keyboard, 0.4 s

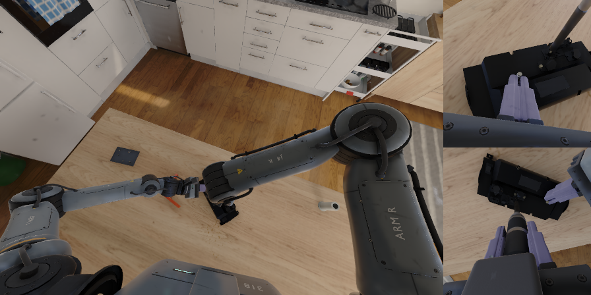R 5 640 48, 2 100 0, -87 2 49, 30. L -68 788 91, 76 65 4, 6 -1 -100, 2. Base. Head 10 68. Camera 855, 0 93 38, 100 0 0

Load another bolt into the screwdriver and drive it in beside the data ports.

R> d2 f14 s2 j1 x29
